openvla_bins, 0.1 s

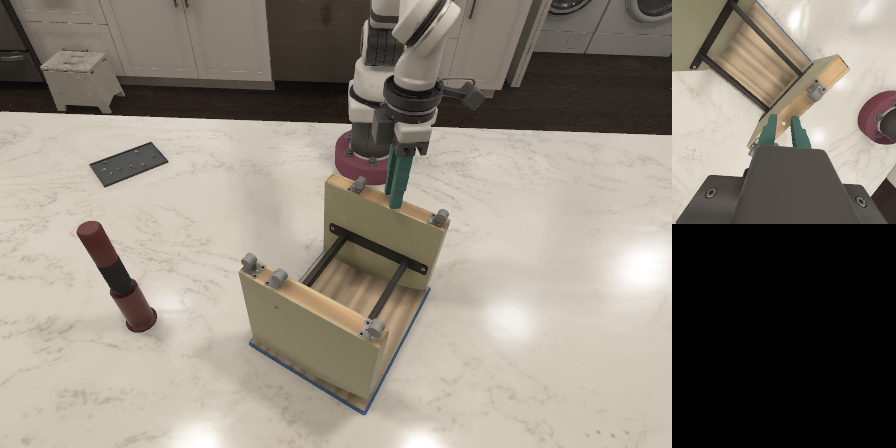R 85 -45 607, -4 69 72, -12 -72 69, 20. Camera 610, 4 -69 -72

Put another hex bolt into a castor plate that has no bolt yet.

128 129 129 128 128 128 63
